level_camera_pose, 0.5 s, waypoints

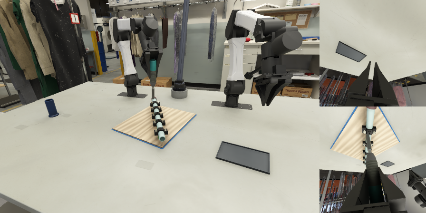R -41 192 788, 25 79 -56, 91 1 41, 31. L 366 253 564, -2 91 -42, 100 0 -5, 12. Camera 381, -2 41 91, 100 4 0
R490548447525579444591501541031 L591563391498591458600500495012

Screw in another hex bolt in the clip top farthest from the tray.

R489549446524579444591500541021 L591563391498591458600500495013
